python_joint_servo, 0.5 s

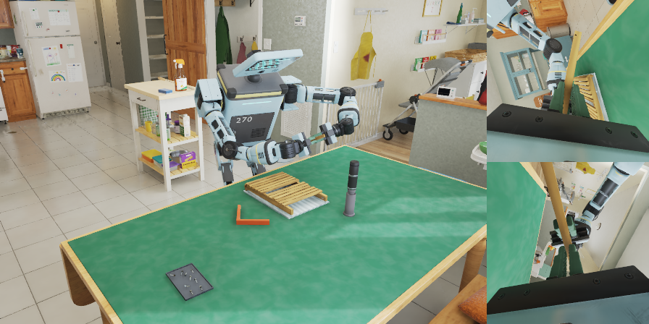R joints 76 -7 -38 66 -71 76 -13, 478 178 188, -43 91 -1, -45 -21 87, 7. L joints 115 72 -103 109 -17 55 146, 428 201 169, -10 -95 -29, 45 22 -86, 14. Torso joints 369. Base. Camera 2049 -800 804, -87 33 -37, 36 93 0
right.servo_j([1.331, -0.121, -0.668, 1.144, -1.236, 1.334, -0.229])
right.gripper.move(0.007)
left.servo_j([2.001, 1.252, -1.802, 1.904, -0.296, 0.959, 2.548])
left.gripper.move(0.014)
torso.move(0.369)
base.move(0.000, 0.000, 0.000)

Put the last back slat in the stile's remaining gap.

right.servo_j([1.330, -0.120, -0.668, 1.148, -1.237, 1.332, -0.226])
right.gripper.move(0.008)
left.servo_j([2.002, 1.251, -1.802, 1.904, -0.296, 0.960, 2.549])
left.gripper.move(0.000)
base.move(-0.001, -0.001, 0.063)
